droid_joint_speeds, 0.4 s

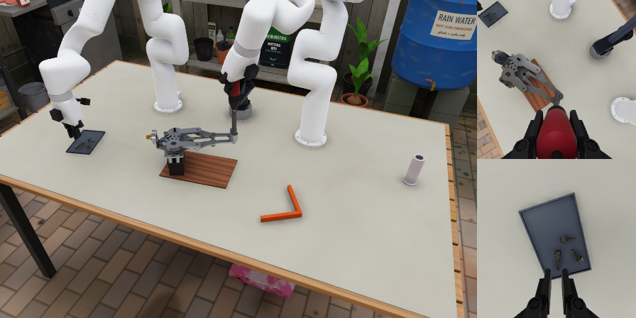R joints 1 9 -24 136 6 37 156, 458 -499 74, 0 0 -100, 6 100 0, 15. L joints 4 -25 15 125 28 86 75, 337 110 332, -19 -32 -93, -87 49 1, 37. Camera 1285 499 881, -72 -28 -64, -37 93 0

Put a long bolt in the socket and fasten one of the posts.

[0.00, 0.00, 0.00, 0.00, 0.00, 0.00, 0.00, 0.83, 0.00, 0.00, 0.00, 0.02, 0.00, -0.01, 0.00, 0.69]
